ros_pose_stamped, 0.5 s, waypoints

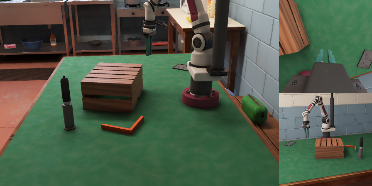R 226 -279 925, 4 -1 -100, -50 -87 -1, 15. Camera 329 1348 1376, -3 -92 -39, -100 4 -2
pose: {position: {x: 0.2265, y: -0.2787, z: 0.9254}, orientation: {x: -0.965, y: 0.260, z: -0.020, w: 0.001}}
gripper: {position: 0.0146}

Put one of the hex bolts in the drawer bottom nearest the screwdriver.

pose: {position: {x: 0.0757, y: -0.3785, z: 0.8748}, orientation: {x: -0.916, y: 0.399, z: -0.032, w: -0.011}}
